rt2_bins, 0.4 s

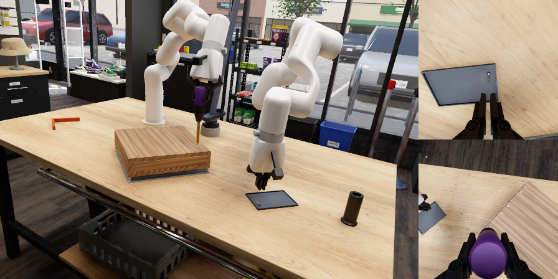R 431 191 305, 43 8 -90, 14 -99 -1, 36. L 481 469 83, -6 -5 -100, 67 -74 0, 6. Camera 1324 738 522, -82 -46 -34, -51 85 9

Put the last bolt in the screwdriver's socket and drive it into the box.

0 128 127 126 128 128 128 252 128 128 122 128 128 128 232
